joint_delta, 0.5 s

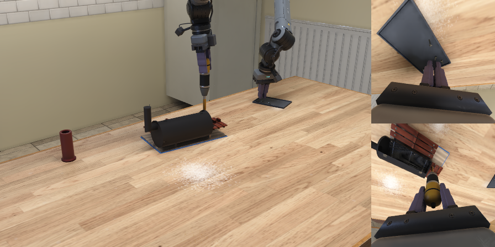R joints 69 46 -110 118 -58 -33 125, 331 -183 250, 10 6 -99, -50 87 0, 35. L joints 24 34 -77 74 -60 -40 -89, 236 245 32, -22 12 -97, -45 -89 -1, 8. Torso joints 665. Base. Camera 1435 -1183 647, -71 59 -38, 64 77 -1

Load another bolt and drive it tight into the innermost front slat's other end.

R496497492489515498489465 L500499499498502500498501 T501 B500500500
